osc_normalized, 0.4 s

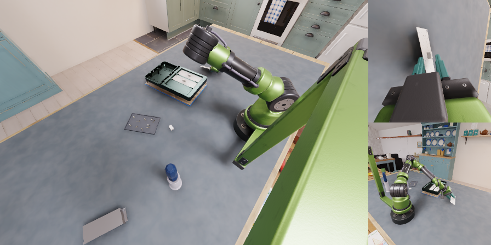R 383 -224 35, 47 -49 -73, 22 -74 63, 30. Camera 27 448 533, 36 -41 -84, -75 -67 0

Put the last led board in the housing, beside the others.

[-0.009, 0.041, -0.046, 0.273, 0.076, 0.000, 0.36]
